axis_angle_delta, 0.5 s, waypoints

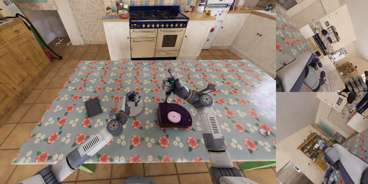R 501 -112 1039, -29 94 17, 95 25 21, 0, tips 67 94 79, 21 43 75, 5 40 72, -11 37 69, -28 40 69. L 535 -14 937, 43 -89 17, -90 -43 1, 5, tips 18 -32 107, 18 -61 108, 6 -44 74, -10 -40 66, -21 -39 60. Base. Camera 130 0 1391, 68 0 -73, 0 -100 0

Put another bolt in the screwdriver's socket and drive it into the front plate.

right position: -0.8 -1.9 0.3; rotation: 0.92 -0.39 -0.03 5.5; thumb: -0.3 0.1 0.0; index: 0.0 0.0 -0.3; middle: 0.0 0.2 -0.5; ring: 0.0 0.1 -0.4; little: 0.0 0.1 -0.2
left position: 0.0 0.0 0.0; rotation: 0.37 -0.14 -0.92 0.1; thumb: 0.0 0.0 0.0; index: 0.0 0.0 0.0; middle: 0.0 0.0 -0.1; ring: 0.0 0.0 0.0; little: 0.0 0.0 0.0
base: 0.0 0.0 0.0
